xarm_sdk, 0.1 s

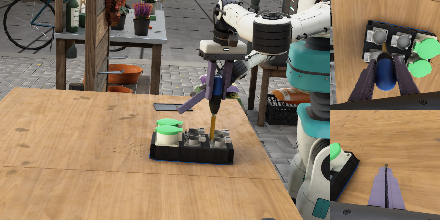R 479 -58 839, 71 46 -53, 32 -88 -35, 3. L 361 173 960, 6 -11 -99, 90 43 1, 36. Base. Camera 337 1789 1363, 10 -96 -27, -99 -12 6
right.set_servo_cartesian([479.5, -57.9, 838.8, -146.6, -50.7, -7.4])
right.set_gripper_position(18)
left.set_servo_cartesian([361.1, 173.3, 960.0, 179.6, 7.4, 115.3])
left.set_gripper_position(238)
base.move(0.0, 0.0, 0.0)

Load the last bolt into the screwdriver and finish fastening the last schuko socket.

right.set_servo_cartesian([469.4, -33.6, 836.0, -152.1, -58.7, 0.2])
right.set_gripper_position(0)
left.set_servo_cartesian([359.6, 173.9, 954.0, 180.0, 7.1, 115.4])
left.set_gripper_position(174)
base.move(0.0, -0.1, 0.0)
